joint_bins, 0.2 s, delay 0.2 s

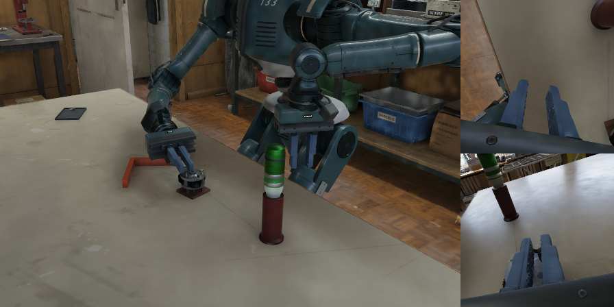R joints 45 8 -69 77 -79 23 -59, 467 201 71, 17 96 -20, 98 -17 -1, 11. L joints 77 96 -83 129 -93 85 -82, 298 390 108, -1 0 -100, 90 -44 -1, 24. Torso joints 327. Base. Camera 926 1011 499, -54 -75 -40, -81 58 0

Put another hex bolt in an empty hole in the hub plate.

127 128 129 127 129 129 126 18 128 128 128 128 128 128 128 55 128 128 128 128
